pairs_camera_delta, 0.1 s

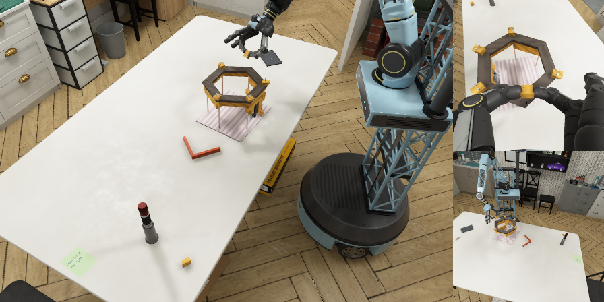R 91 -438 1604, -52 82 23, -67 -56 49, 15, tips 0 -22 158, 30 111 167, 0 16 160, -30 110 167. Base. Camera 1154, 0 -68 -73

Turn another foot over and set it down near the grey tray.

position x=+1 y=-5 z=-2 rotation rx=-9.0 ry=-7.3 rz=+6.1 grip=-15 thumb thumb_x=+0 thumb_y=+3 thumb_z=-1 index index_x=+0 index_y=+0 index_z=+0 middle middle_x=+0 middle_y=-3 middle_z=-1 ring ring_x=+0 ring_y=+0 ring_z=+0 | base forward=+0 left=+0 turn_left=+0.0
